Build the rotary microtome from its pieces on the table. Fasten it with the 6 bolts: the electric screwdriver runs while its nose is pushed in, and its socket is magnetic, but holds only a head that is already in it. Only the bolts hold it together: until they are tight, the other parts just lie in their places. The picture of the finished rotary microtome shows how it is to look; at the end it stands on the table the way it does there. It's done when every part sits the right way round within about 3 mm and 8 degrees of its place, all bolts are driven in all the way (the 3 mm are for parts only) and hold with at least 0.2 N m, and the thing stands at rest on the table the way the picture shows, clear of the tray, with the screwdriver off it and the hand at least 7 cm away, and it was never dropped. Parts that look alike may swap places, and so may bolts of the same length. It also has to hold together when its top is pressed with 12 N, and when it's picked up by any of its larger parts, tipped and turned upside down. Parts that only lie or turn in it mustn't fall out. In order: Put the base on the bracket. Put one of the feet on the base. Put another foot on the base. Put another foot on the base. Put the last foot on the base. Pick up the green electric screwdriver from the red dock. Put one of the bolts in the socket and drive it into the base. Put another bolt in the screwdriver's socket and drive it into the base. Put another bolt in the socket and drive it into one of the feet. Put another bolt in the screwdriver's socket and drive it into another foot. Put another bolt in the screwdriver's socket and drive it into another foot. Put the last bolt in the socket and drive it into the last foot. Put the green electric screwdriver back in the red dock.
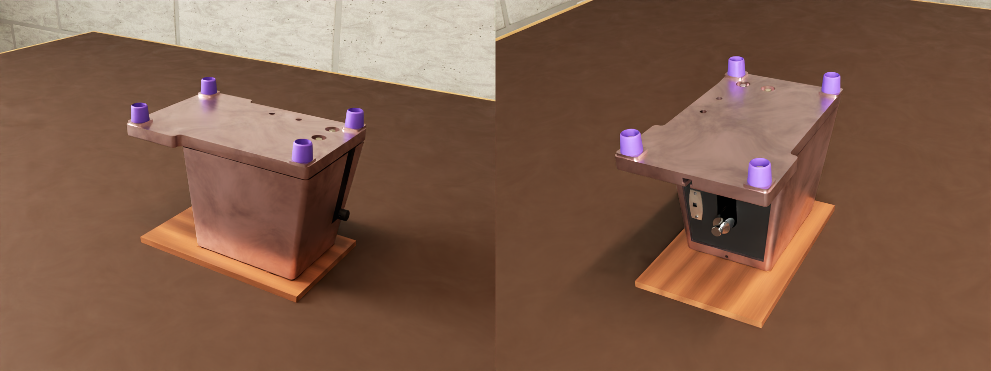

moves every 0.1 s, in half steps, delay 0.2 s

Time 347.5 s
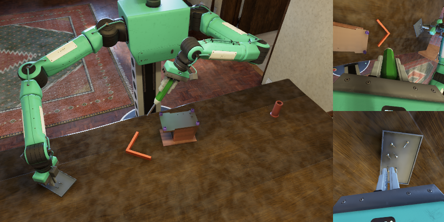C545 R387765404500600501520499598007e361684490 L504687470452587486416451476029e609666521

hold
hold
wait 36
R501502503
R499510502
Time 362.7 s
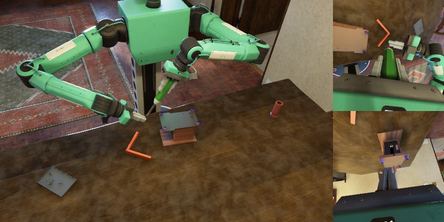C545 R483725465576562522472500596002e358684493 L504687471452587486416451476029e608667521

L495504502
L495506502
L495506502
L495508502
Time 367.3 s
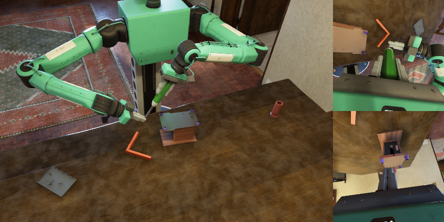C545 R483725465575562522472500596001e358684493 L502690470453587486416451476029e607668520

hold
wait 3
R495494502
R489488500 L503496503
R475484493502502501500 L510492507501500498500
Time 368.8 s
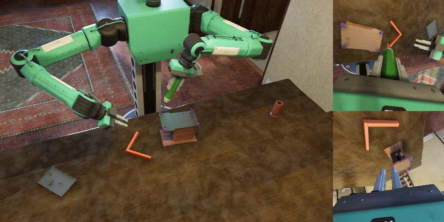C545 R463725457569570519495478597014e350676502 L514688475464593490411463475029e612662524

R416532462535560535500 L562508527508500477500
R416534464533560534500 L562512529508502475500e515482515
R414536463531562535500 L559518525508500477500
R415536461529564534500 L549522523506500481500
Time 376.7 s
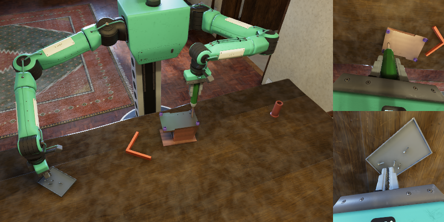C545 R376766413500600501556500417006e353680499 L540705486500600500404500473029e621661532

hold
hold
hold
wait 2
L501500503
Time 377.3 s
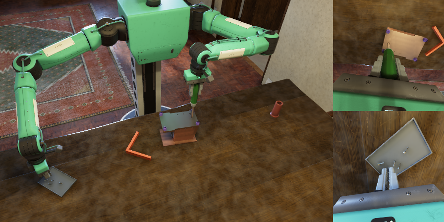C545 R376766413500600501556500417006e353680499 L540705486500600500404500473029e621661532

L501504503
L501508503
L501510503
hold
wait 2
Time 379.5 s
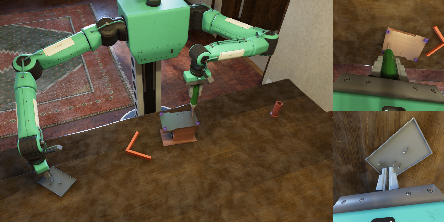C545 R376766413500600501556500417006e353680499 L540706486500600500404500473029e621662532

L501508503
hold
hold
hold
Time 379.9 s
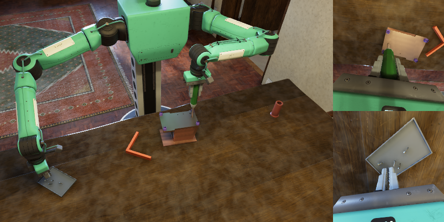C545 R376766413500600501556500417006e353680499 L540706486500600500404500473029e621662532

hold
hold
Le486604487
hold
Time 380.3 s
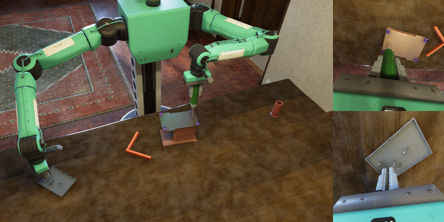C545 R376766413500600501556500417006e353680499 L540706486500600500404500473029e621662532

hold
Le503490503
Re504502495 Le504482502
L501506503e504480502
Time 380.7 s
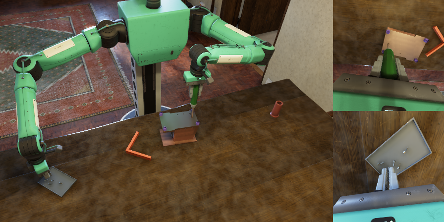C545 R376766413500600501556500417006e353682499 L540706486500600500404500473029e619674530

Re501510498
hold
hold
L503508503
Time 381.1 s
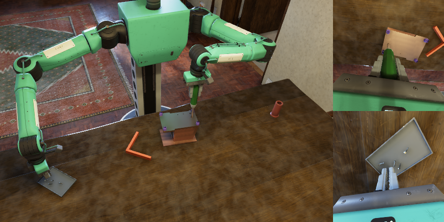C545 R376766413500600501556500417006e353682499 L540706486500600500404500473029e620670531

hold
hold
hold
hold
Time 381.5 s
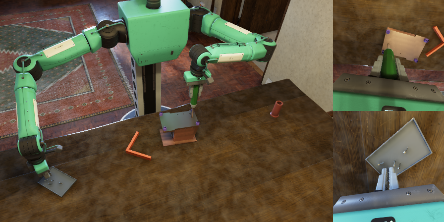C545 R376766413500600501556500417006e353682499 L540707486500600500404500473029e620670531

hold
L501506503
hold
hold
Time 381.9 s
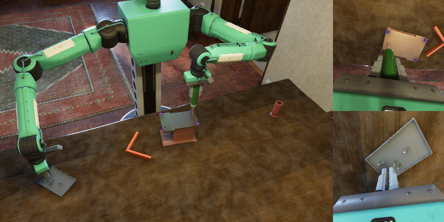C545 R376766413500600501556500417006e353682499 L540707486500600500404500473029e620670531

hold
L503508503
hold
L501506503
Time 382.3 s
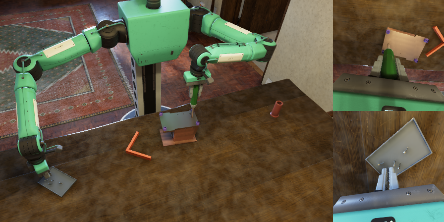C545 R376766413500600501556500417006e353682499 L540707486500600500404500473029e620670531

hold
L501506503
hold
hold
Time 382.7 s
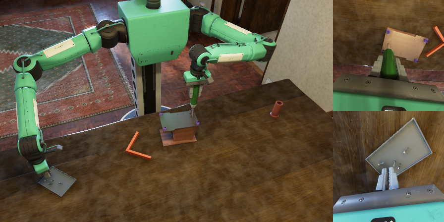C545 R376766413500600501556500417006e353682499 L540707486500600500404500473029e620670531

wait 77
R501500503500504500500
R502508501500510500500
R502514501500514500500
R502518501500516500500
R502516501499514502500
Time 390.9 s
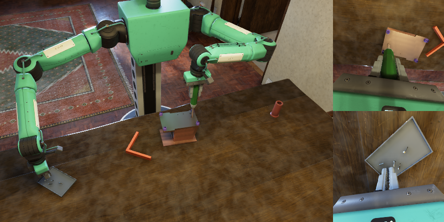C545 R376766413500600501553500415006e353682499 L540707486500600500404500473029e620670531

R502510501
R502508501
R500510500
R500510500
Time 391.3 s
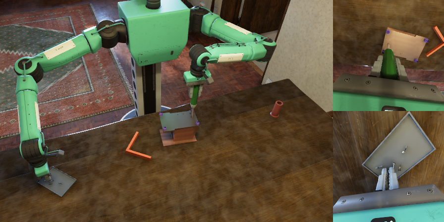C545 R376770413500600501545501411006e354683498 L540707486500600500404500473029e620670531

R499506502
R499506502
hold
R499504502500502500500
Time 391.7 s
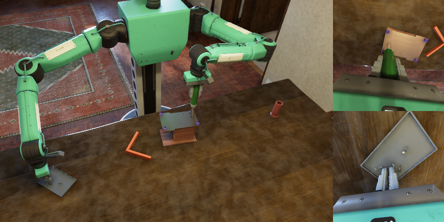C545 R376772413500600500545500411006e354684497 L540707486500600500404500473029e620670531

R499504502500502500495
R499504502500500500500
hold
hold
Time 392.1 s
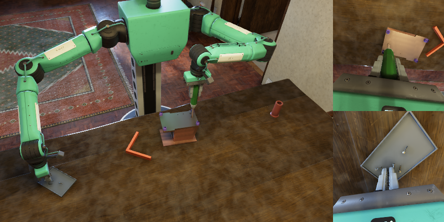C545 R376772413501600500545500410002e354684497 L540707486500600500404500473029e620670531

R499502502
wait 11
R501498503 L501502503
R503492503 L501498503
R511478509501494498500 L499486502e498478499
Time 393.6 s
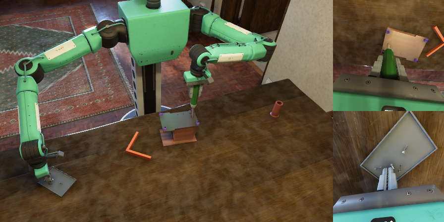C545 R376772413501600500545500411002e354684497 L540707486500600500404500473029e620670531

R526462516500486496500e492488508 L497474501e498456499
R546448529500470491500 L488456497498500506500
R563444540501454487500 L479446493496500509500
R574436545500440480500 L466440488495500515500
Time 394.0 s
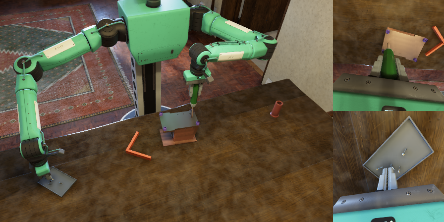C545 R378768414502600500549499413002e353681499 L540704485500600500404500473029e620665531

R581444550500430476500 L458450486494500519500e484488487
R584444552496424474500 L451458481493500521500
R586442553494422473500 L450462480492500523500
R586444553490420472500 L447468481493500525500
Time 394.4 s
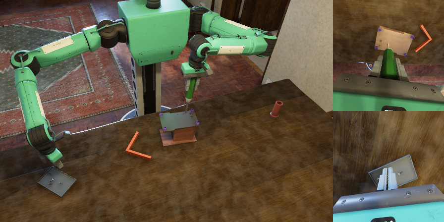C545 R393757422513599503579492439002e349678504 L533694483490599497404490473029e618661529

R585446550487422470500 L447474481493500525500
R588450549483424469500 L444478482492500525500
R587452546479424467500 L441484481492500523500e475534478
R587456546478426466500e500496500 L440490478492500523500
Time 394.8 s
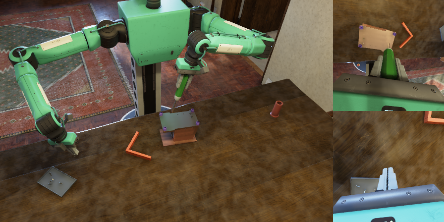C545 R411746433529595508596472491002e347676507 L522687478473596493407472474029e614663526

R587456546474428465500 L440498476494500524500
R589456545469430465500 L450500480494500519500
R589464545467430466500 L462510488496500514500
R593464542465432465500 L475506492497500507500
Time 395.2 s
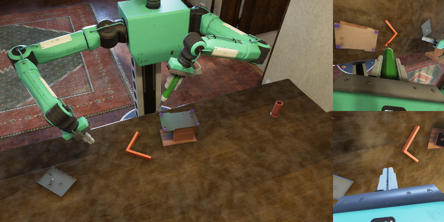C545 R428737442545589513577455544002e346674508 L509685473458590488413456476028e610668522

R595464543464436463500 L488504497
R598466545460438461500 L495502502499500502500
R598466545456440461500
R601468544455444463500 L501498503
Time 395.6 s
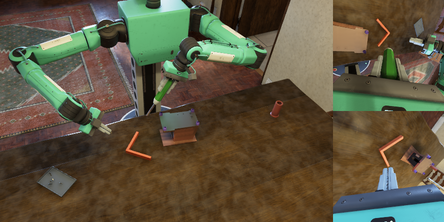C545 R447730451558579517534457584002e348676506 L503688471453587487416451477029e607672520

R600470541457450464500
R594482540465460470500e529526463
R583494536473472477500
R564502528482482486500
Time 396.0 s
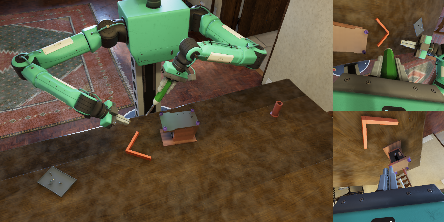C545 R468724460571568520488484598002e352681500 L503688471452587487416450477029e606672520

R545508522491490492500
R527510514
R515508506
R507504503
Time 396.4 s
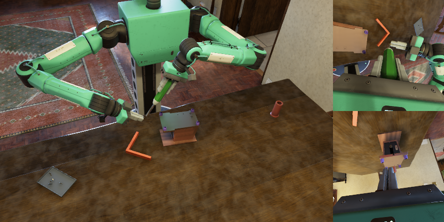C545 R481724465575562522472500596002e357685494 L503688470452587487416450477029e606673519

hold
R503498503
hold
hold
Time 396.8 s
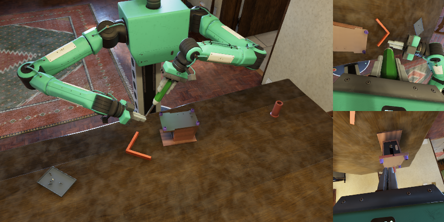C545 R483725466575562522472500596002e358687493 L503688470452587487416451477029e606673519

R501500503
hold
hold
hold
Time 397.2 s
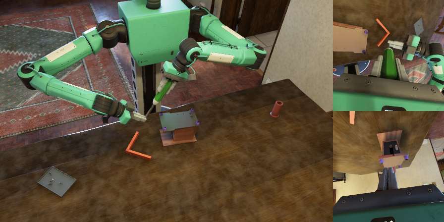C545 R483726466575562522472500596002e358687493 L503688470452587487416451477029e606673519

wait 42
L502498505
L502500505
L503502503
R501496503 L503502503
L500504504
L497504503
